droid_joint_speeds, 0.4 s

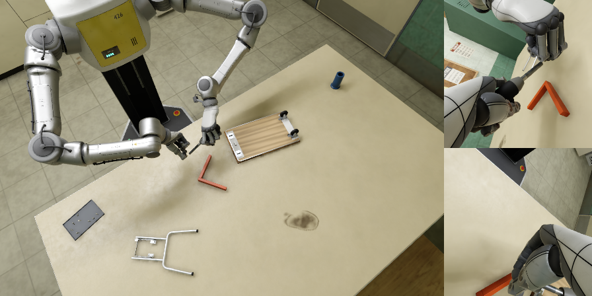R joints 61 39 -72 95 -106 55 81, 574 -5 847, 68 19 -71, -70 48 -54, 0, tips 19 44 123, 20 56 124, 7 48 74, -11 45 66. L joints 64 60 -105 118 -20 -47 77, 599 141 871, 53 11 -84, -58 77 -26, 0, tips 25 -81 121, 25 -83 101, 6 -54 88, -12 -42 79. Torso joints 738. Base. Camera 1122 -135 1894, -41 23 -88, 57 82 -5

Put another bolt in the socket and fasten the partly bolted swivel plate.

[0.01, -0.02, 0.00, -0.01, 0.00, 0.01, 0.01, 1.00, 0.000, 0.000, 0.000, 0.000, 0.000, 0.000, 0.000, 0.000, 0.000, 0.000, 0.000, 0.000, 0.00, 0.00, 0.00, 0.00, 0.00, 0.00, 0.00, 1.00, 0.000, 0.000, 0.000, 0.000, 0.000, 0.000, 0.000, 0.000, 0.000, 0.000, 0.000, 0.000, 0.000, 0.000, 0.000, 0.000]
